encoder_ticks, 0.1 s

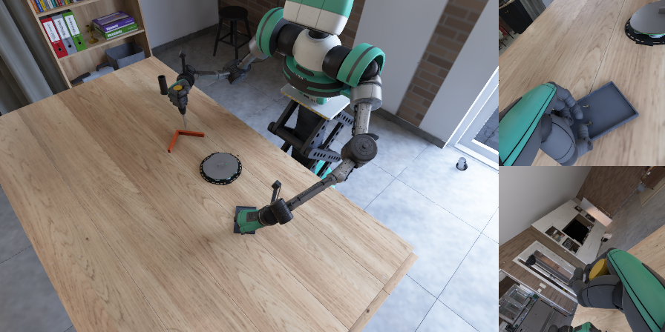R joints 22 34 -1 108 103 -40 37, 554 -155 1094, 9 99 10, 99 -10 8, 0, tips 35 64 103, 20 37 68, 5 36 67, -9 32 63, -22 31 60. L joints 67 37 -65 53 102 -59 -46, 616 217 773, -16 -13 -98, -64 76 0, 1, tips 18 -35 105, 18 -59 106, 6 -43 72, -10 -40 64, -21 -39 58. Torso joints 230. Base. Camera 1036 639 1774, -46 -47 -75, -72 69 1
2298,2429,2039,3281,3215,1596,2463,0,35,64,103,20,37,68,5,36,67,-9,32,63,-22,31,60,2813,2470,1311,2655,3214,1375,1524,1,18,-35,105,18,-59,106,6,-43,72,-10,-40,64,-21,-39,58,230,0,0,2048

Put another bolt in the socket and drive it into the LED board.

2299,2432,2039,3283,3213,1596,2466,0,34,65,102,20,45,58,5,44,60,-11,44,55,-21,41,48,2804,2465,1313,2649,3213,1384,1518,0,18,-36,105,18,-58,106,6,-43,72,-10,-40,63,-21,-39,57,230,0,0,2048
